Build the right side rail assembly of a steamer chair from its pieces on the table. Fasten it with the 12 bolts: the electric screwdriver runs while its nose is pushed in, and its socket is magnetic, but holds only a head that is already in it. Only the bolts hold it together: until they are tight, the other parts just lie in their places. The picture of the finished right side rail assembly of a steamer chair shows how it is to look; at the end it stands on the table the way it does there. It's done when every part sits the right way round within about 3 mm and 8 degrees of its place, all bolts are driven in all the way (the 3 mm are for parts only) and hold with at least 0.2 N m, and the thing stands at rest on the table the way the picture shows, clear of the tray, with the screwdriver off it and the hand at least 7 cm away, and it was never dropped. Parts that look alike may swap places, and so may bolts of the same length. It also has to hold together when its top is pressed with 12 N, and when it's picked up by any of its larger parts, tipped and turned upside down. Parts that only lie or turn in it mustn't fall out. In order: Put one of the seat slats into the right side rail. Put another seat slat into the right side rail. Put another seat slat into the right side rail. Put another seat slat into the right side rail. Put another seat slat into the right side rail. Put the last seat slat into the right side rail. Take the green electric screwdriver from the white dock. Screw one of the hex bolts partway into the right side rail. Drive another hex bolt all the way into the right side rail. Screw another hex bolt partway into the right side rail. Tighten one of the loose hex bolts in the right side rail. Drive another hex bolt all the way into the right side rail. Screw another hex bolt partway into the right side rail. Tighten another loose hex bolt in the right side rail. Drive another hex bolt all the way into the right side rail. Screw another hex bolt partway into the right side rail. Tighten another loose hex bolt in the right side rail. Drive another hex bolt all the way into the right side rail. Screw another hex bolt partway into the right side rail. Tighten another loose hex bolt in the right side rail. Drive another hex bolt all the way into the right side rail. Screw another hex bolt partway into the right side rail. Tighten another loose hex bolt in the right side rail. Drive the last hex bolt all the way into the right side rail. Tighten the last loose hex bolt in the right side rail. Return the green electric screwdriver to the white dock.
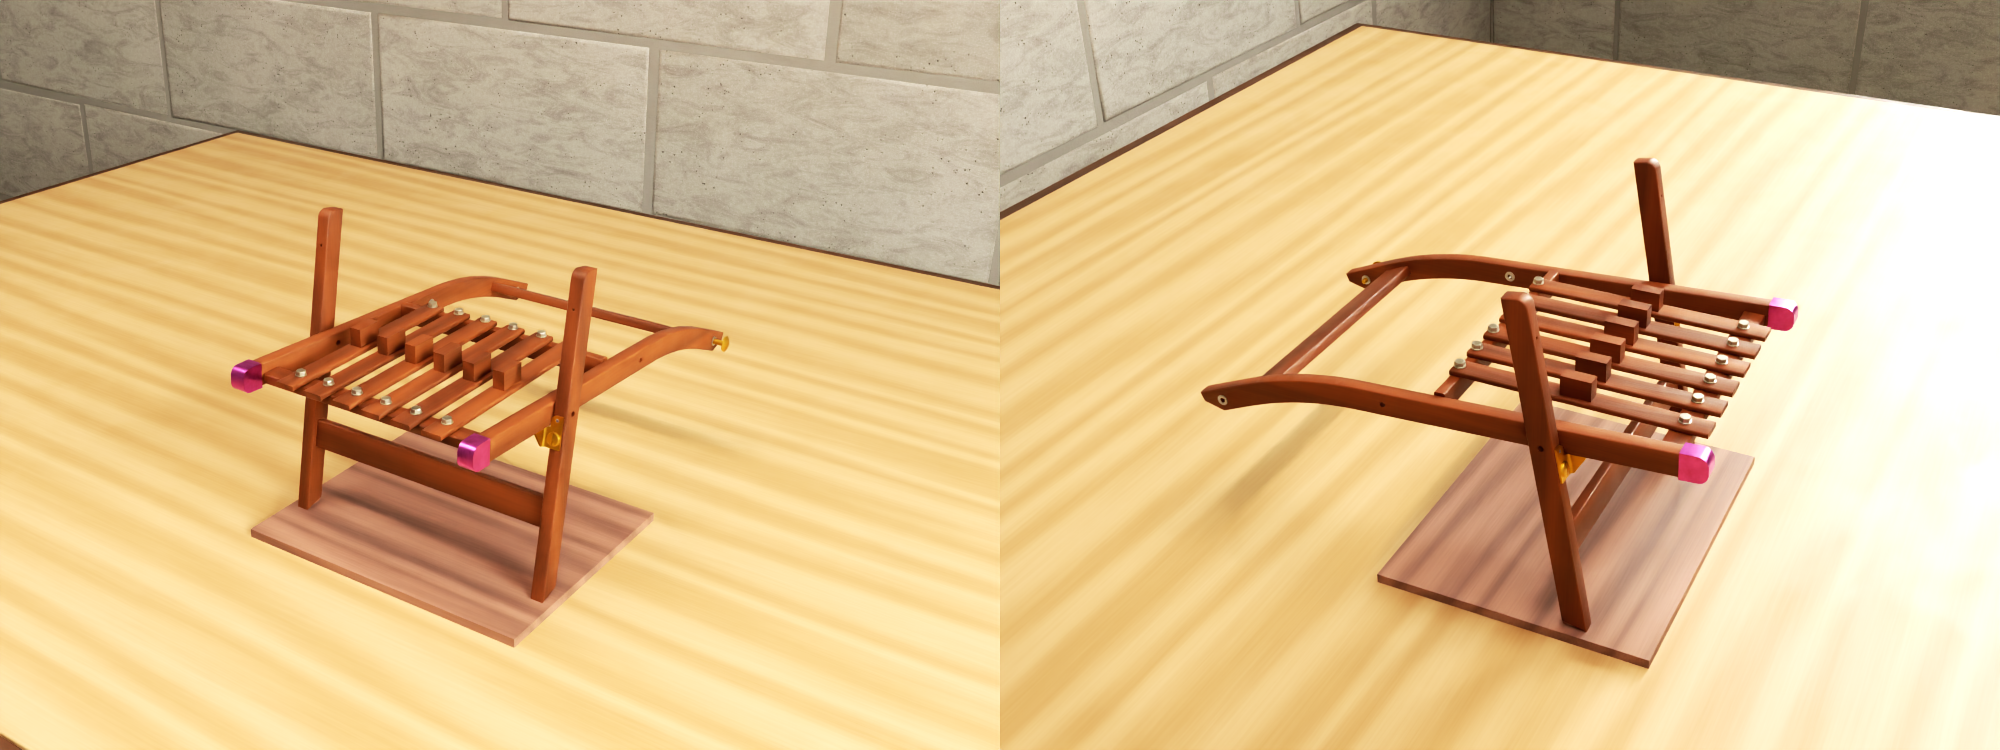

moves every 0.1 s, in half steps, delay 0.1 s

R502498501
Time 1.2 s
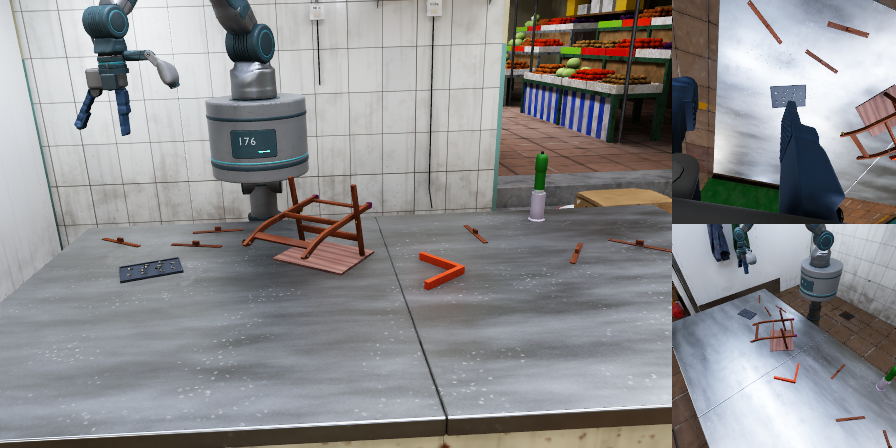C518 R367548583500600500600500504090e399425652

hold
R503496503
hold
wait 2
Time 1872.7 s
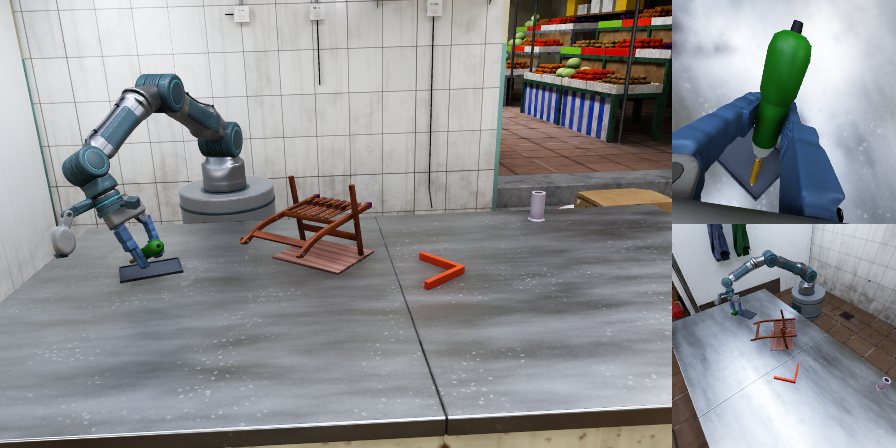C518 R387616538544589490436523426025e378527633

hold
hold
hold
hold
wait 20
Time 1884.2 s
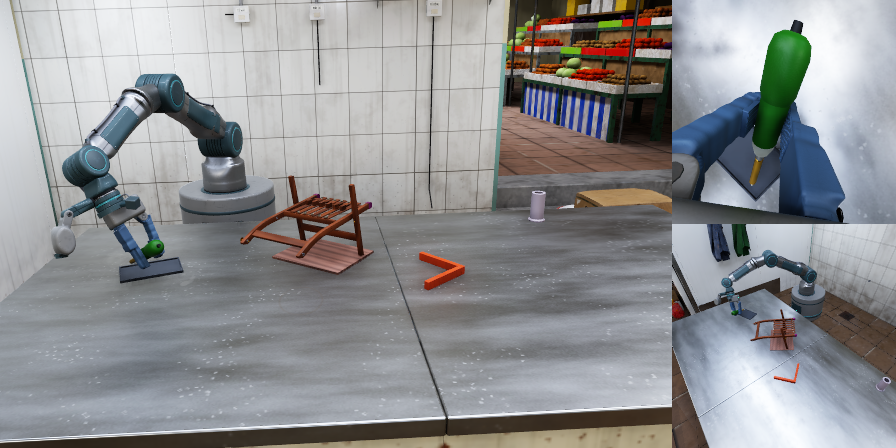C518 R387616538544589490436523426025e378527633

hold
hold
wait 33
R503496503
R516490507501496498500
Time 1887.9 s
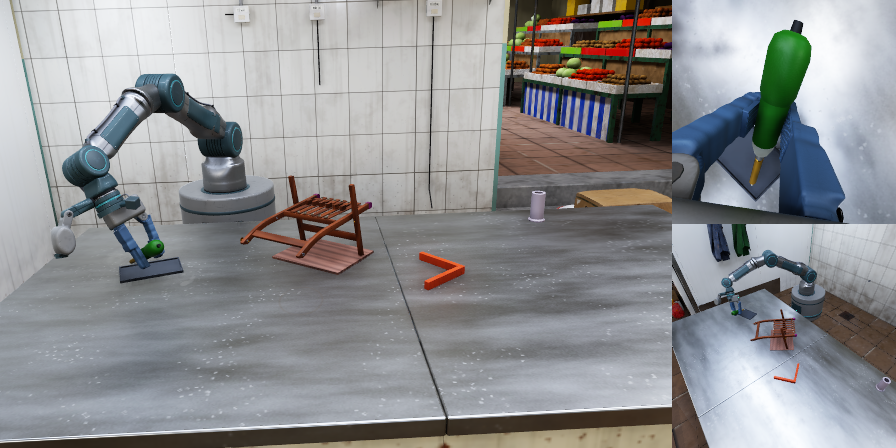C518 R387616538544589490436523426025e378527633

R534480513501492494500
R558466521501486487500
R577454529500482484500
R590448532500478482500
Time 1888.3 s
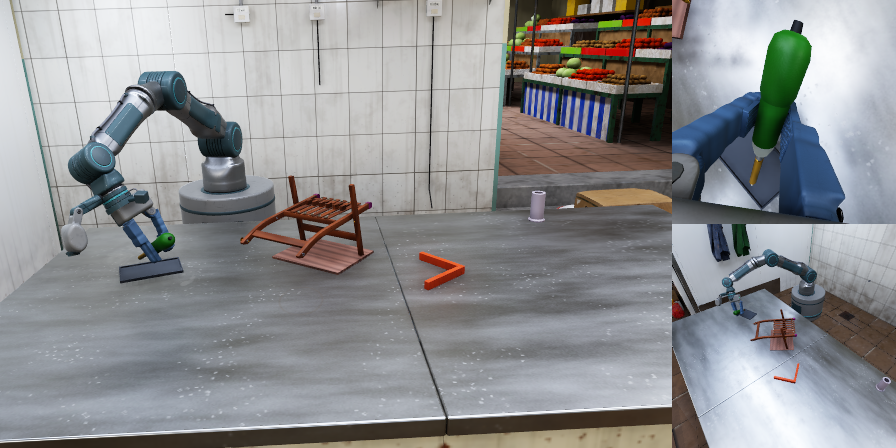C518 R398611541551586494445528421025e381524634

R597446535499478480500
R597442537499478478500
R595438537498476476500
R593436538498476476500
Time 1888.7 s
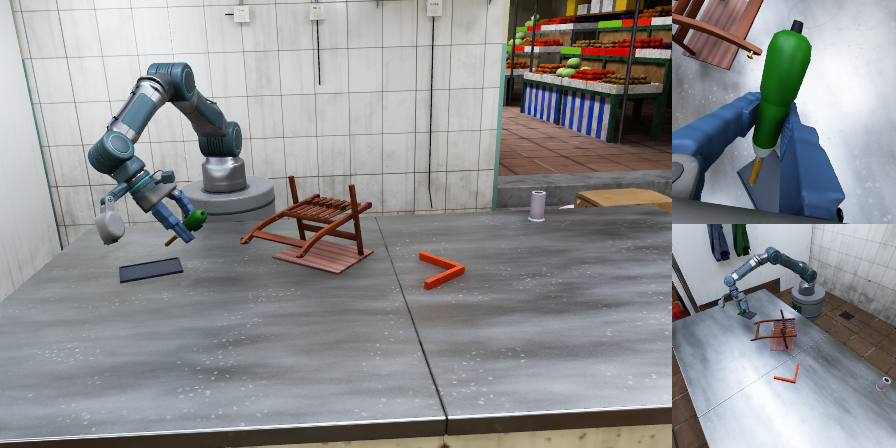C518 R417601548563578502462533414025e387519636

R593438536498476476500
R593436538496478474500
R591434538496478472500
R590432541496478472500
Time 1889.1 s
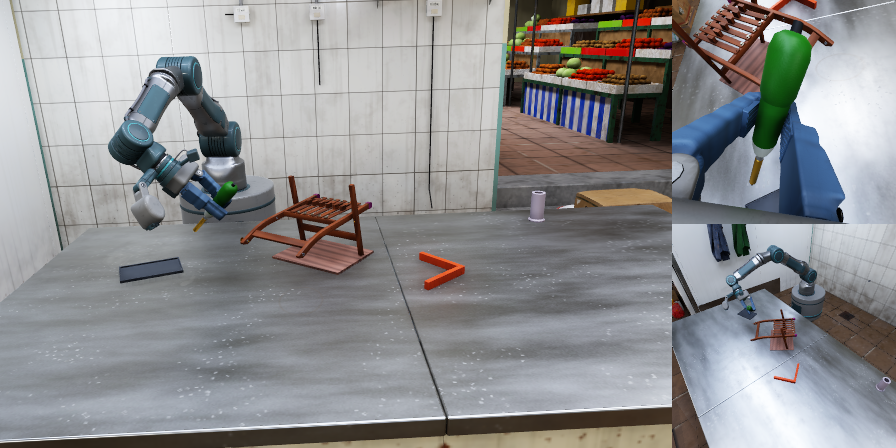C518 R433590554573568510480535409025e391516637

R590434541494476473500
R588432541493476471500
R586432541493478469500
R581432540492478467500
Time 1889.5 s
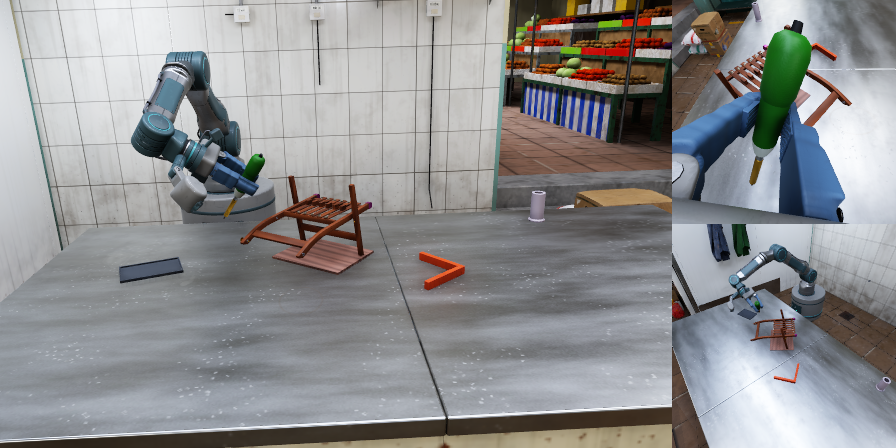C518 R453576562583552521504532405025e398513640

R580434543492478465500
R574440542492478465500
R567444540490480465500
R558452538490482465500
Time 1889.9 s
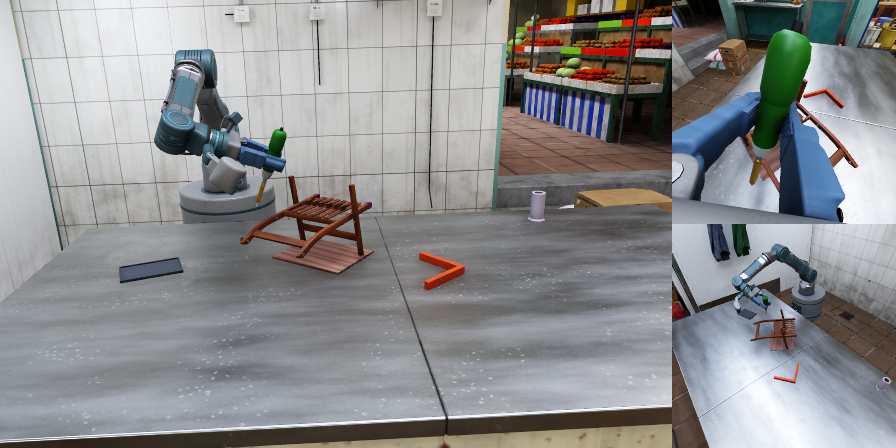C518 R467565569589535530522524406025e402512640

R549460536490482465500
R538474532490484467500
R527486527491488469500
R513500522494490473500
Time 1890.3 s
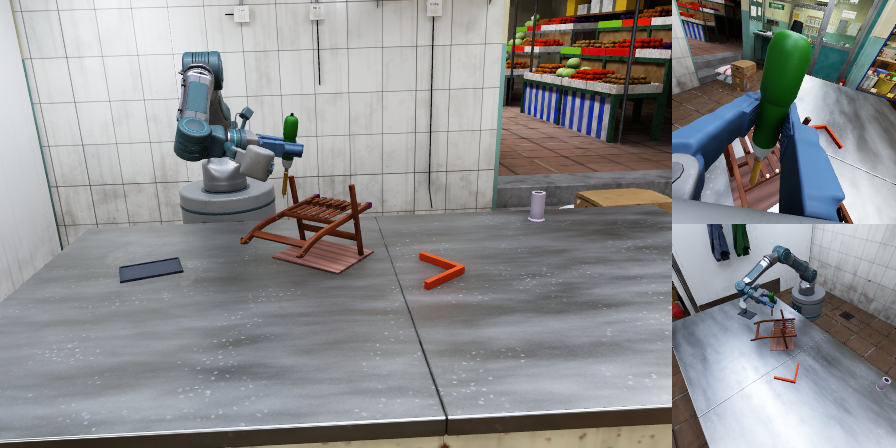C518 R478559576591515539538508408025e407514639

R504510516495492479500
R498516511497494486500
R496518507
R495514505500498498500
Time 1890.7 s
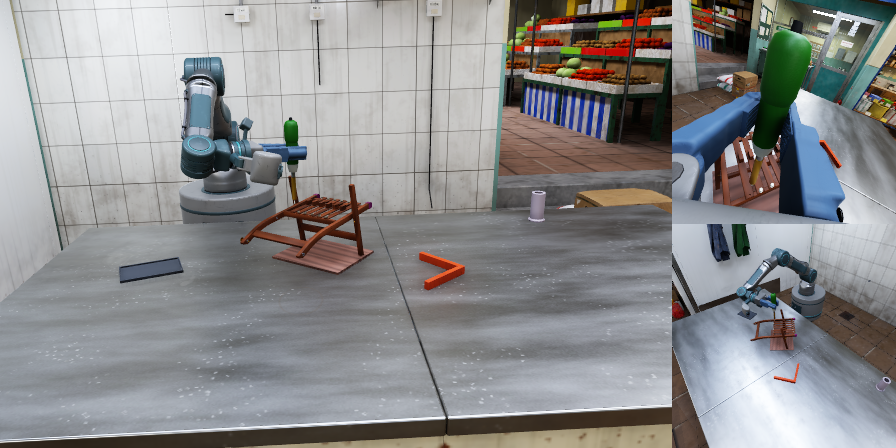C518 R478562578590507543543501410025e408518637

hold
hold
hold
hold
hold
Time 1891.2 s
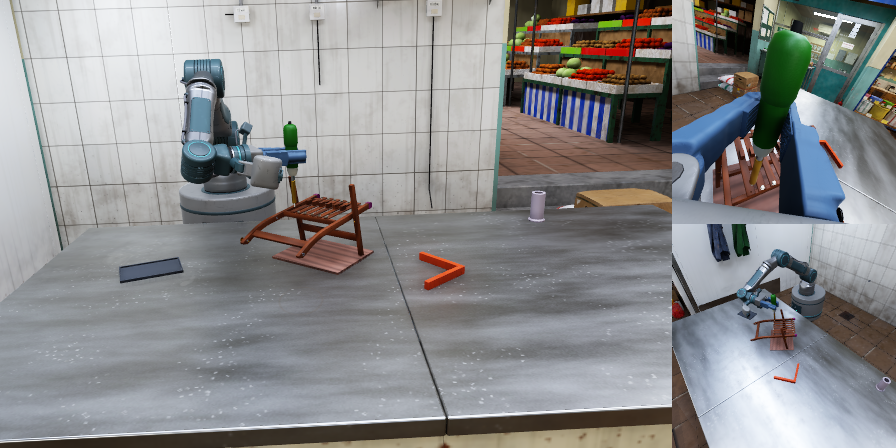C518 R478563579590507543543501410025e408519636

hold
hold
hold
hold
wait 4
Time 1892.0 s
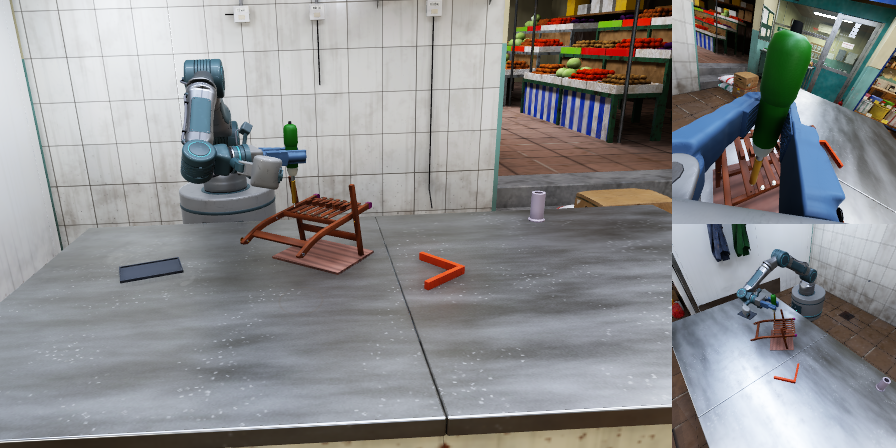C518 R478563579590507543543501410025e408519636

hold
hold
hold
hold
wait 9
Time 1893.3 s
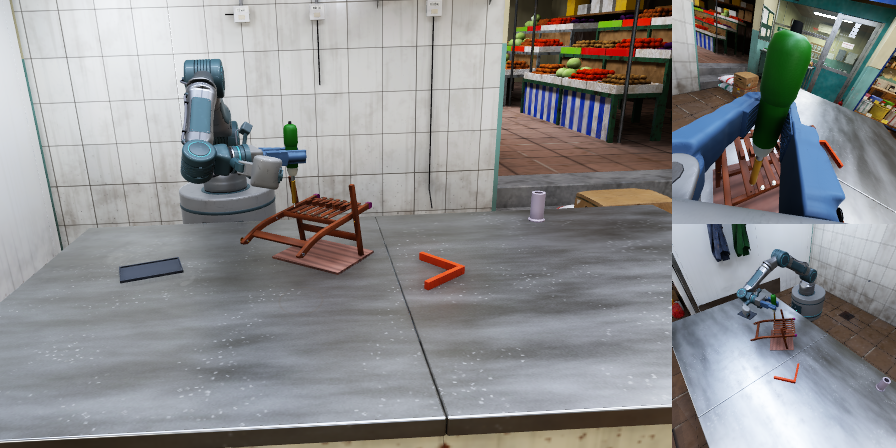C518 R478563579590507543543501410025e408519636

hold
hold
hold
hold
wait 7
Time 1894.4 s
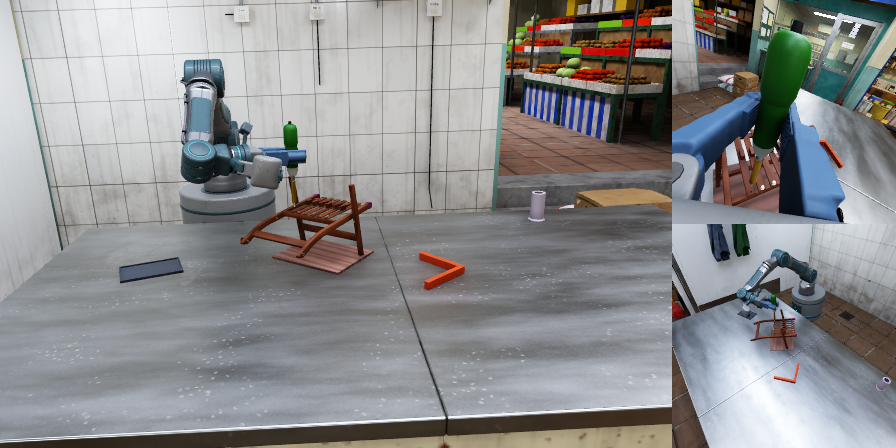C518 R478563579590507543543501410025e408519636

hold
hold
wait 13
R496498499
R493502496
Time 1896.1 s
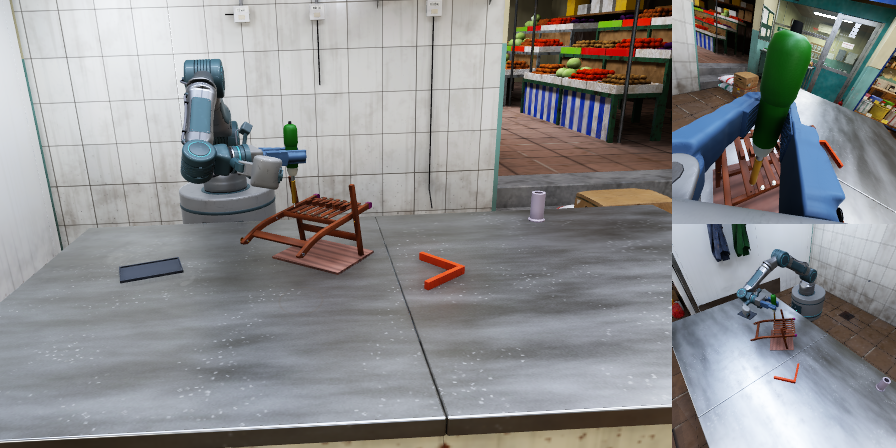C518 R478563578590507543543501410025e408519636

R493506496
R495506497
R496504501
hold
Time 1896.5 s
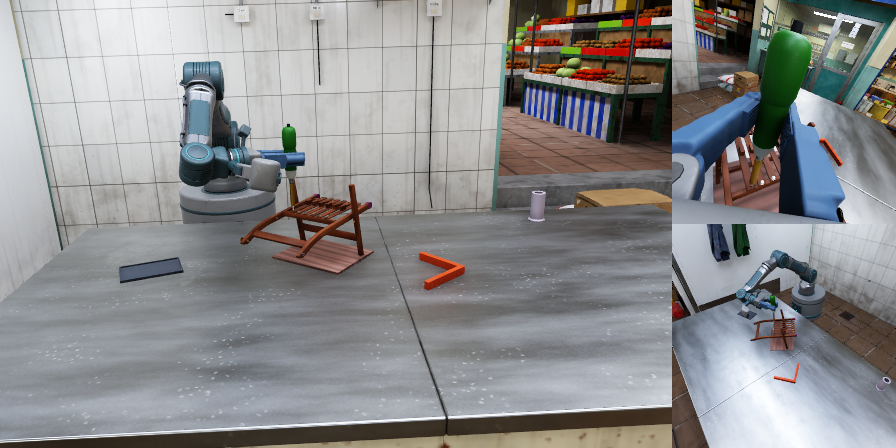C518 R477565577590506543543501410025e408520635

hold
hold
hold
hold
hold
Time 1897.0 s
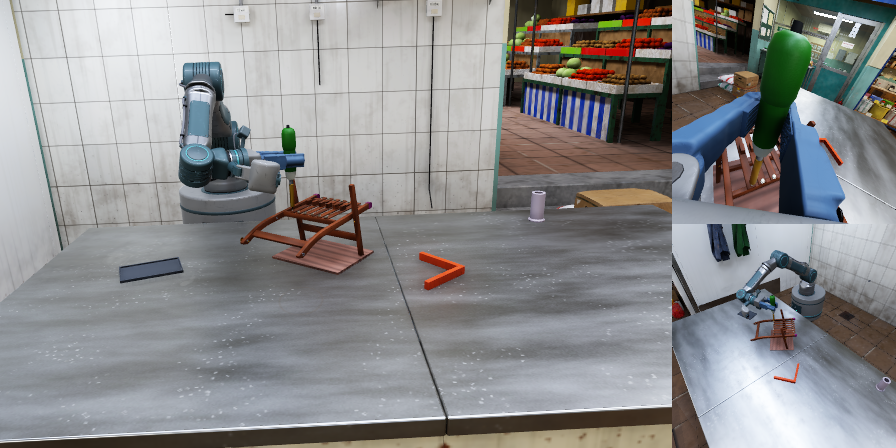C518 R477565577590507543543501410025e407521635

hold
hold
hold
hold
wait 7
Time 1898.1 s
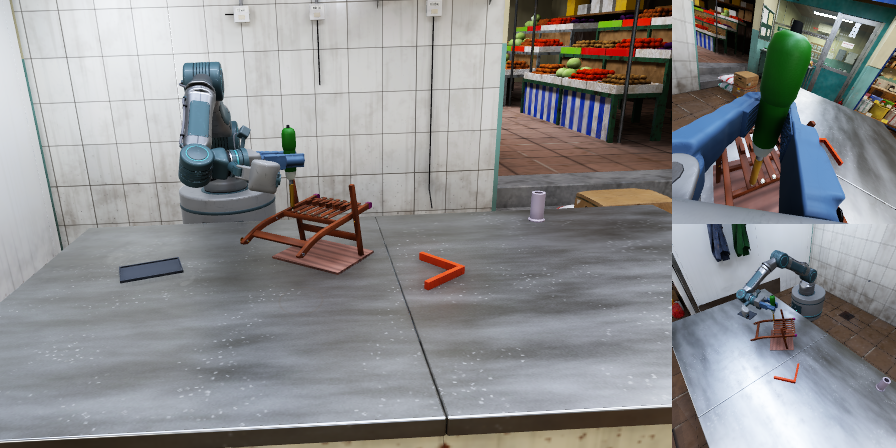C518 R477565577590507543543501410025e407521635

R499498502
R499502502
R499504502
hold
hold
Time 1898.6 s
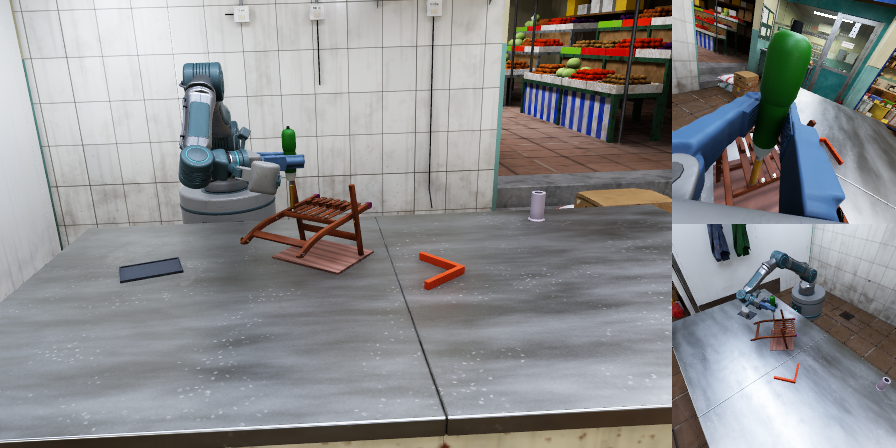C518 R477566577590506543543501410025e407521635

R497496505
hold
R497498505
R497498503
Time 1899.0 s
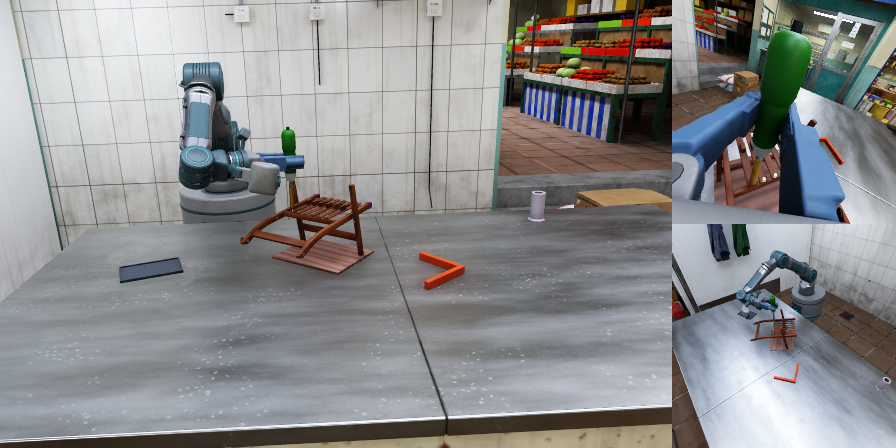C518 R476566578590506543543501410025e407521635

R497500503
hold
R499500502
R499500502
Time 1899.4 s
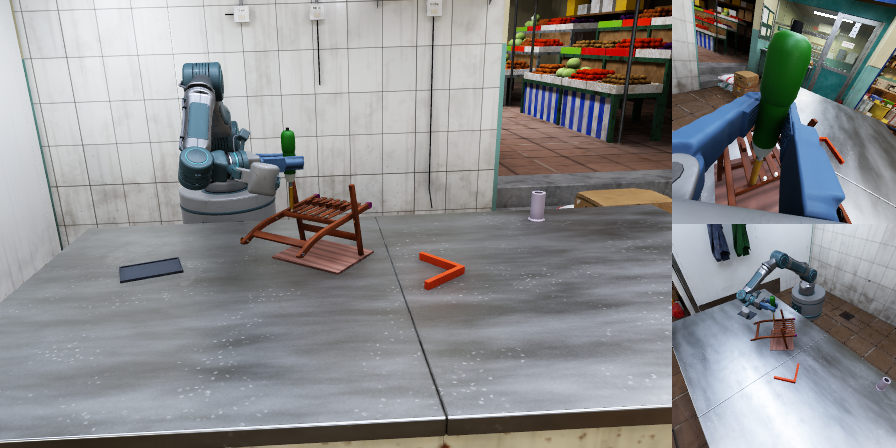C518 R476567578590506543543501410025e407521635

R499500502
R499496502
hold
hold
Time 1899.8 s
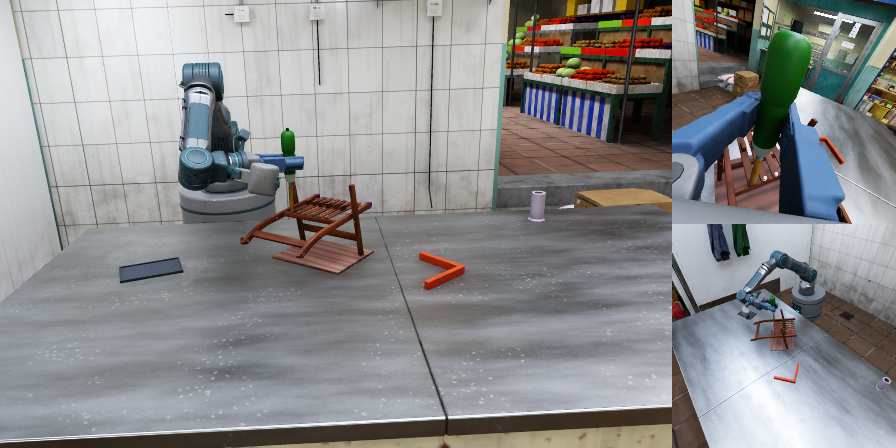C518 R476567578590507543543501410025e407521635

hold
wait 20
R499498502
hold
R499498504
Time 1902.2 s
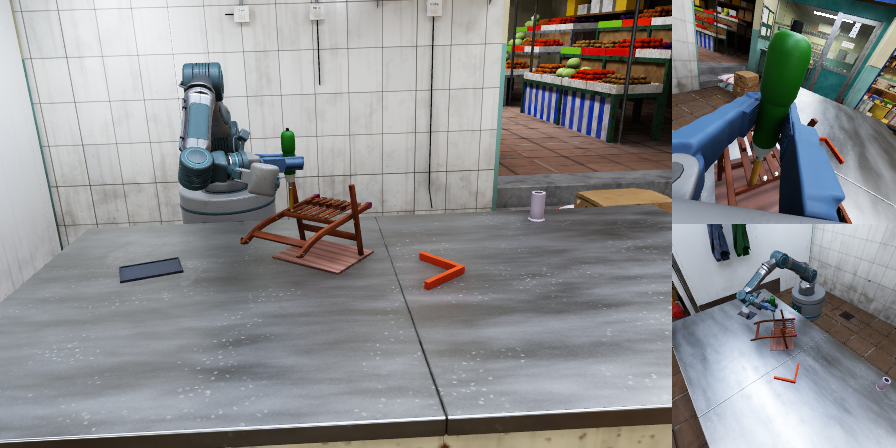C518 R476567578590507543543501410025e407521635

hold
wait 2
R500498500
hold
R502498500
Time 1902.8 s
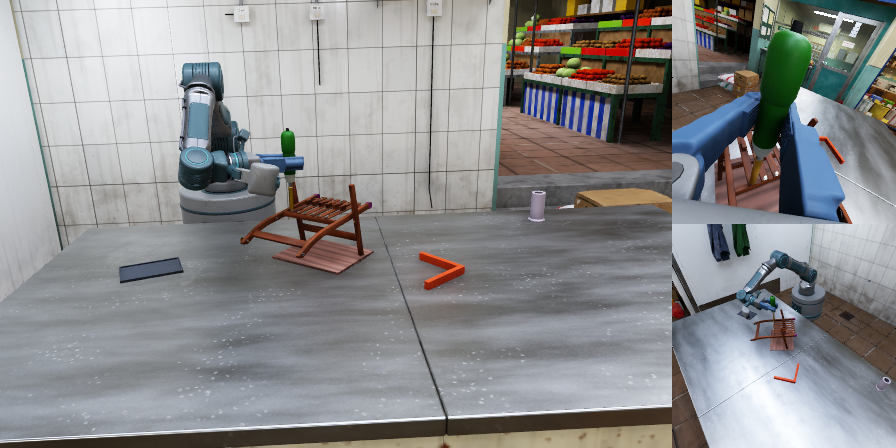C518 R476567578590507543543501410025e407521635

R500498502
hold
R499498504
hold
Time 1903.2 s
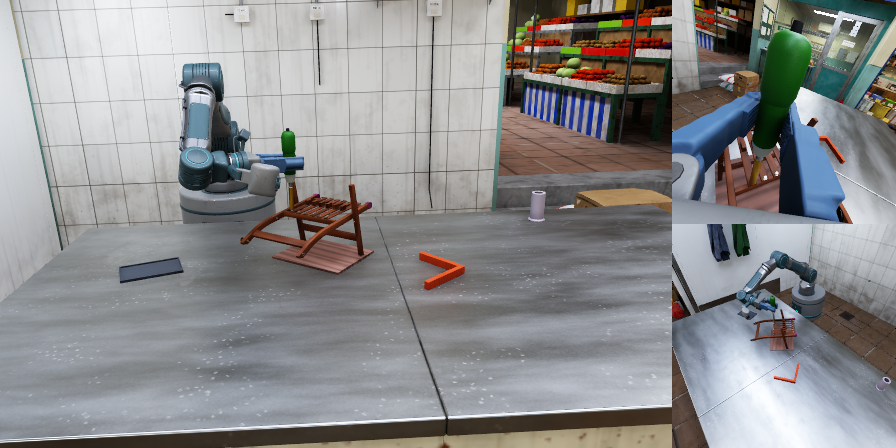C518 R476567578590507543543501410025e407521635

R499496502
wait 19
R500498502
R500500502
R500502502
R500504502
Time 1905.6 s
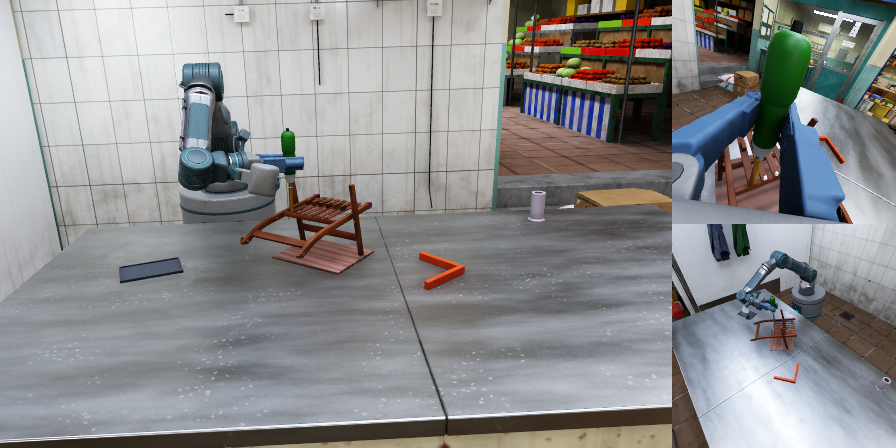C518 R476567578590507543543501410025e407521635

hold
R500504502
R500506502
hold
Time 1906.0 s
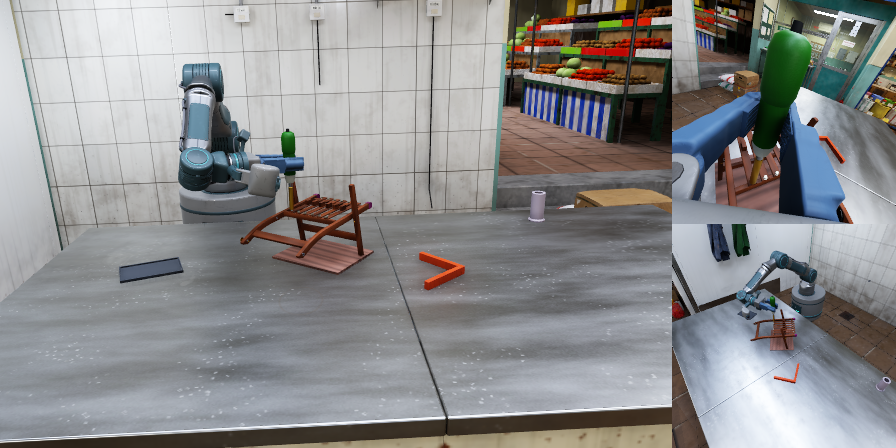C518 R476568578590507543543501410025e407521635

hold
R500504502
hold
hold
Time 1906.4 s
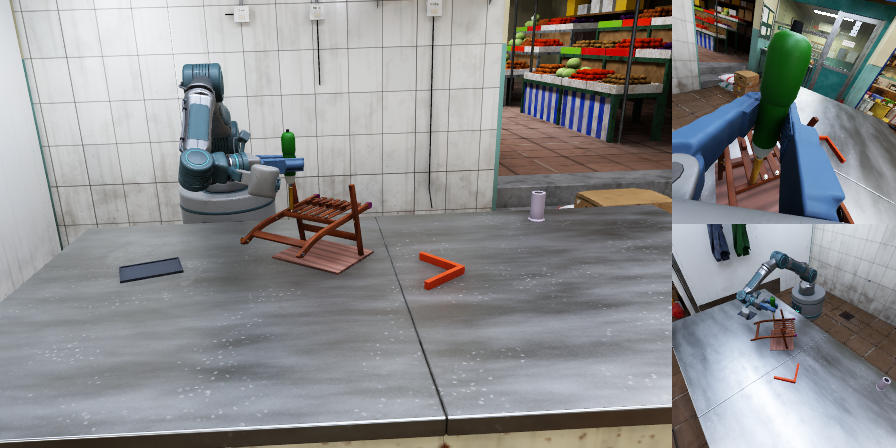C518 R476568578590507543543501410025e407522634

R499504502
hold
hold
R500504502
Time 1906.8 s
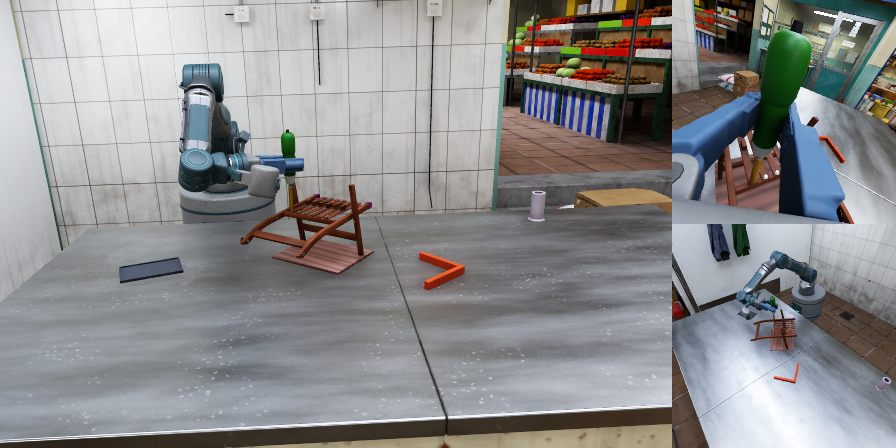C518 R476568578590507543543501410025e407522634

hold
R501504504
hold
R501506504
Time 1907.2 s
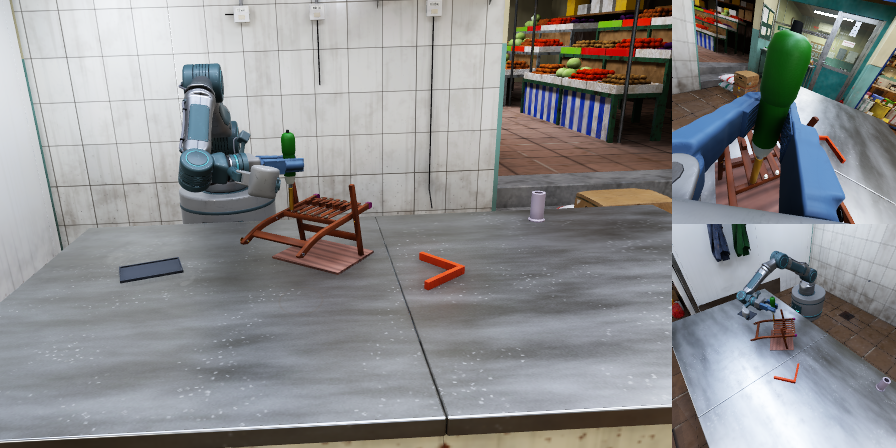C518 R476568578590507543543501410025e407522634

R500506502500502498500
hold
hold
hold
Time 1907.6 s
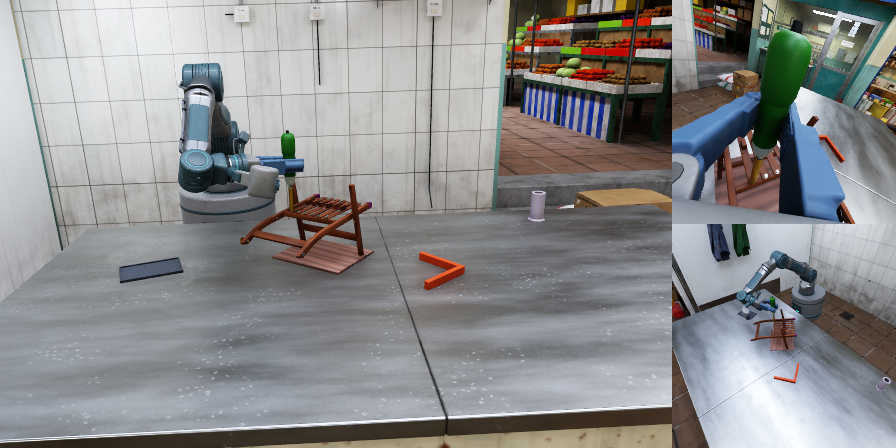C518 R476569578590507542543501409025e407521635

hold
hold
R500504502
hold
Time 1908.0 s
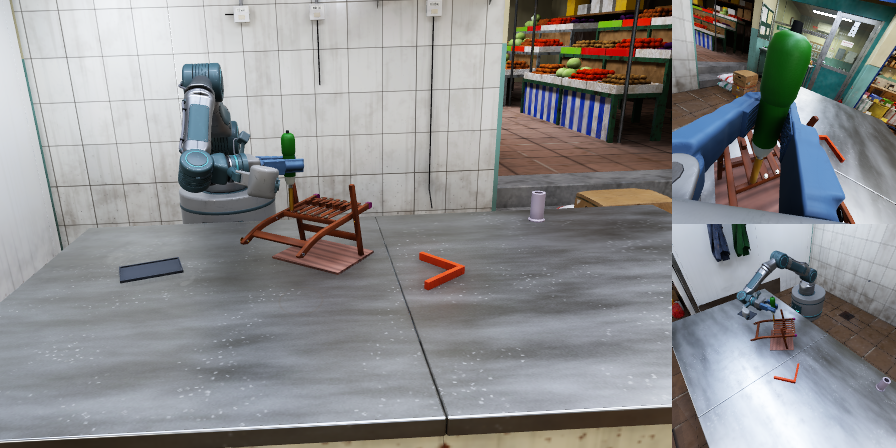C518 R476569578590507543543501410025e407521635

hold
hold
R500506502
hold
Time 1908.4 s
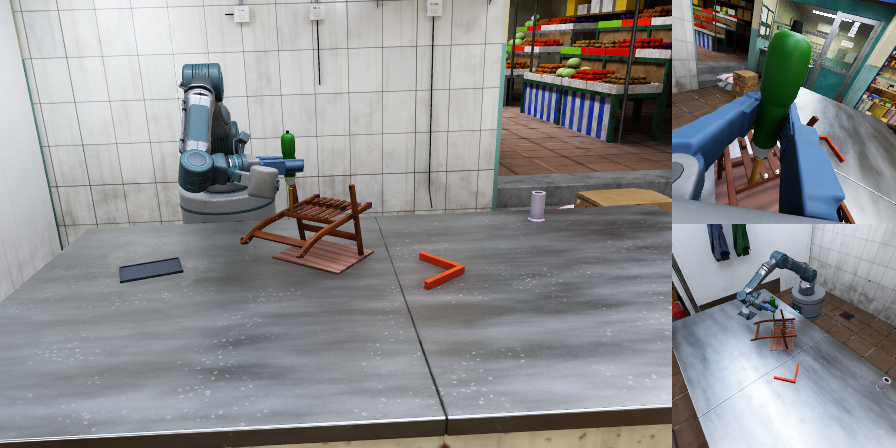C518 R476569578590507543543501410025e407521635

hold
hold
hold
hold
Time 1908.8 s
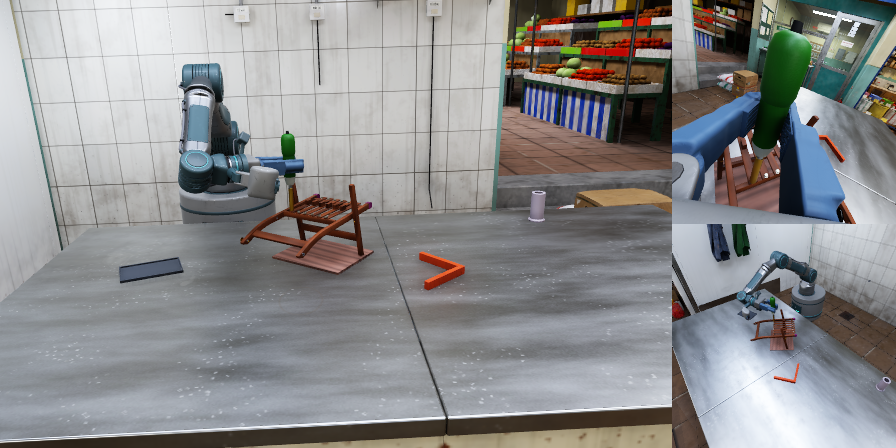C518 R476569578590507543543501410025e407522634

hold
hold
hold
hold
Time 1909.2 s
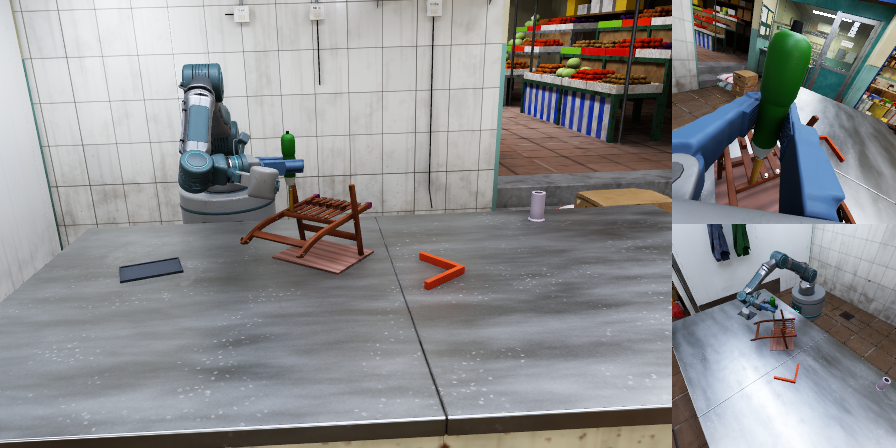C518 R476569578590507543543501410025e407522634

hold
hold
hold
R500504502
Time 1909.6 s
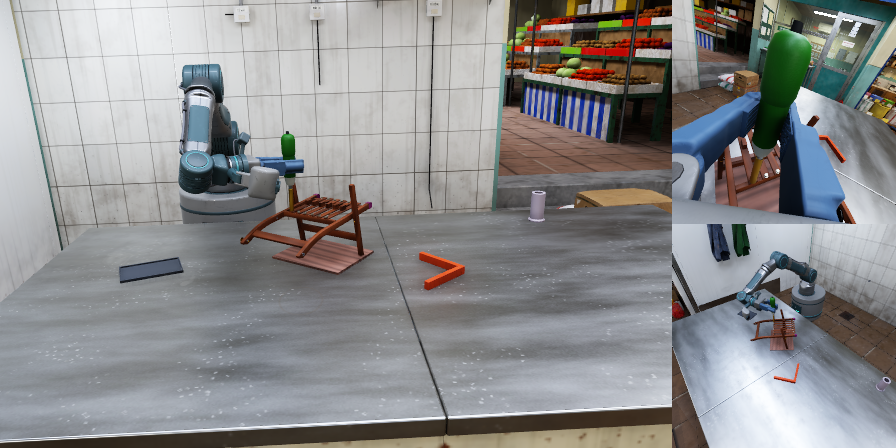C518 R476569578590507543543501410025e407522634

hold
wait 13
R500502502
R500500502
R500496502
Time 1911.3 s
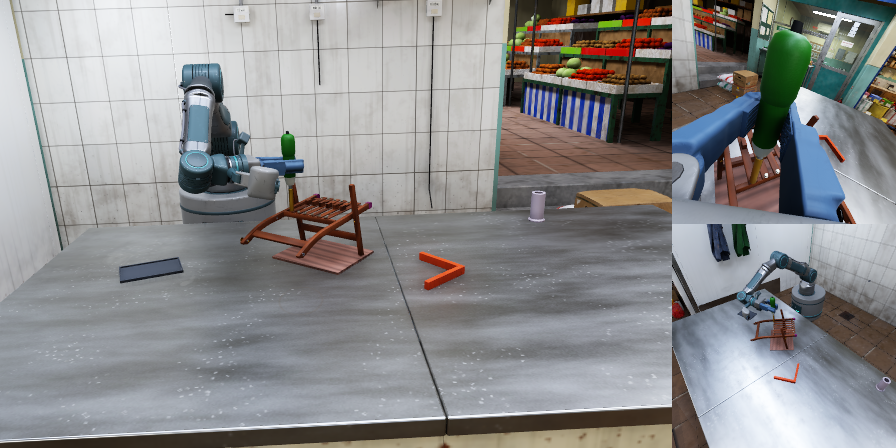C518 R476569578590507543543501410025e407522634

R503496503498500500500
R508500506495500505500
R514504509493500512500
R522506513490500519500
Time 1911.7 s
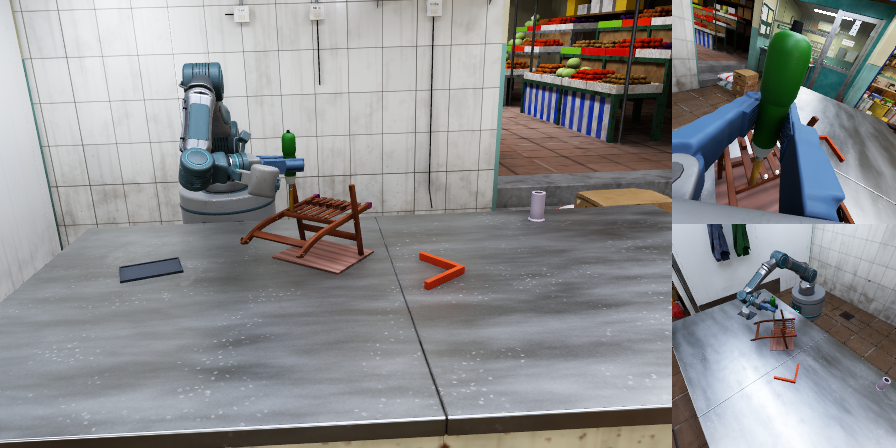C518 R477569578590510543543501410025e408520636

R526508516487500524500
R529510518486500526500
R528514516486500526500
R528516516486500528500
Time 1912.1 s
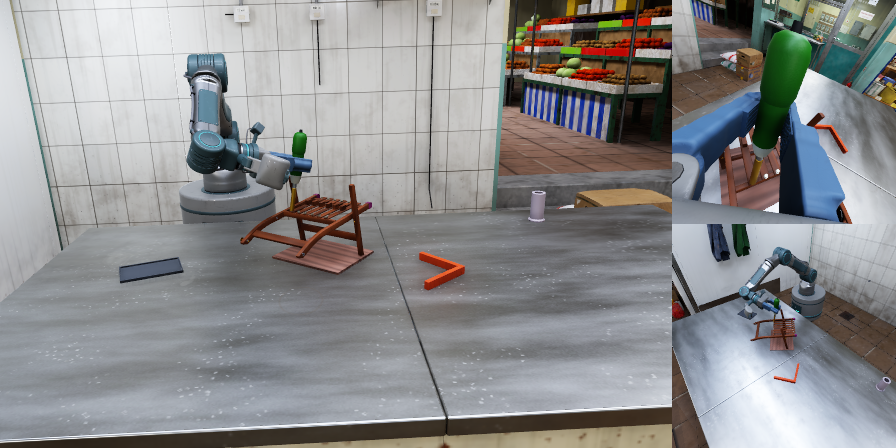C518 R482571581586530541543500410025e411513641

R526516514486500526500
R524514513487500524500
R519512510490500517500
R512508507494500510500
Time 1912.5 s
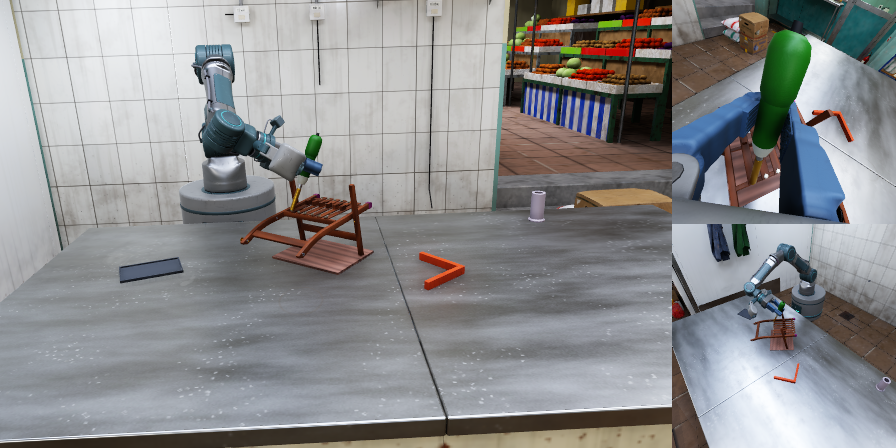C518 R487574583579549538543501410025e415508646

R505502505497500503500
R503496503
R503490503500500498500
R505484505
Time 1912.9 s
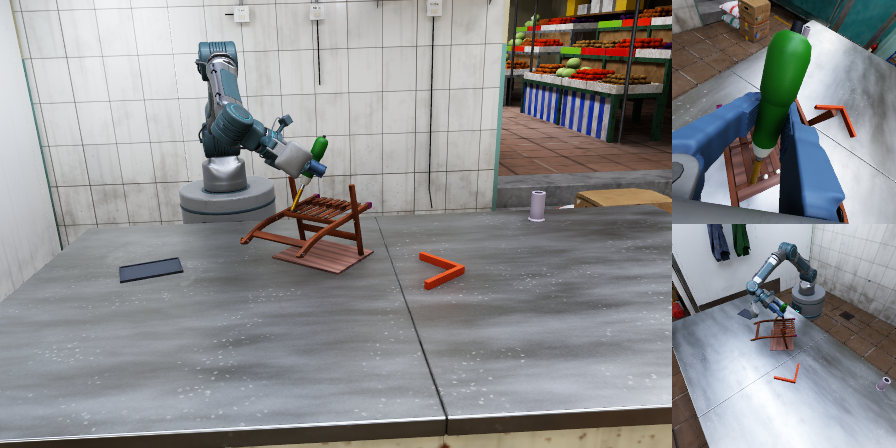C518 R489575584577553536543500410025e416508647

R508478506
R510476508
R511478510
R506484507
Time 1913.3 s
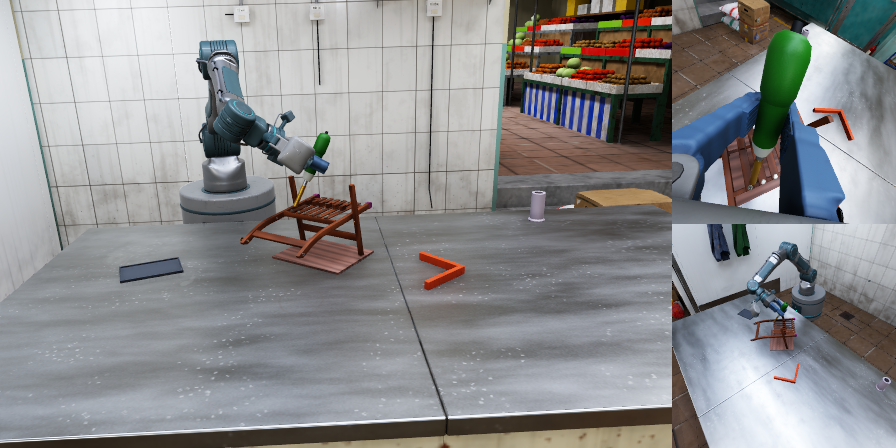C518 R490572584577553536543500410025e417507648

hold
hold
hold
hold
hold
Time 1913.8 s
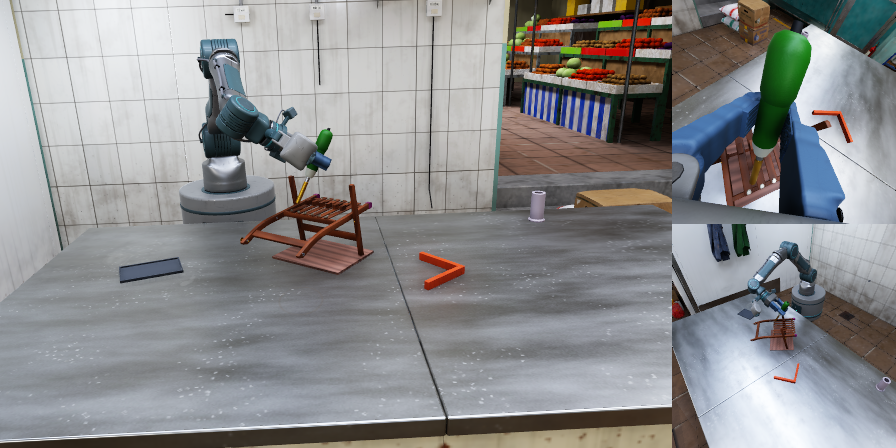C518 R491571585577553536543500410025e417506648

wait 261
R498492499501500498500
R494486493504502493500
R491480486508504484500
R483472479512508474500
R480468474515510470500
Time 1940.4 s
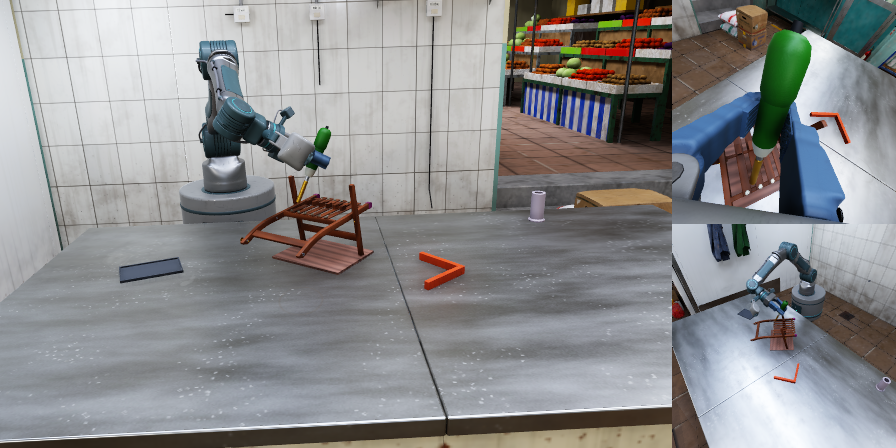C518 R491569583580548537542500409025e416507647

R475466473515512466500
R476472475513512466500
R474476477509512469500
R476482483508512471500
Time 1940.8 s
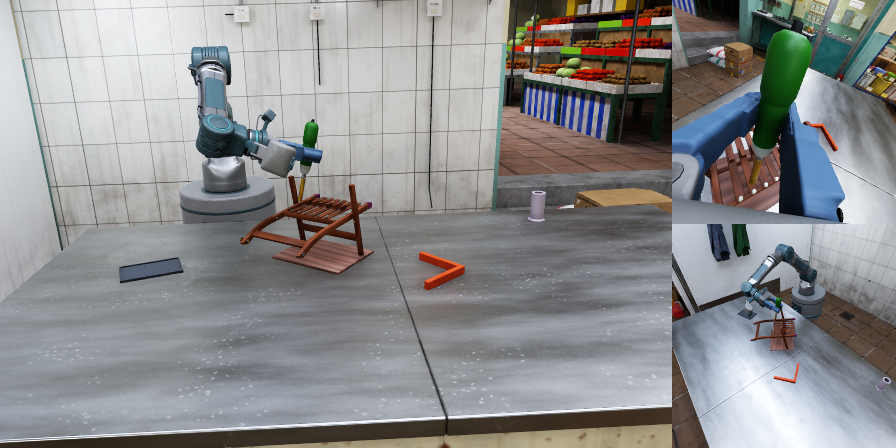C518 R486563577592522533534501406025e410512642

R478488487507510476500
R484496493504508483500
R491506496502504491500
R496510501501502496500
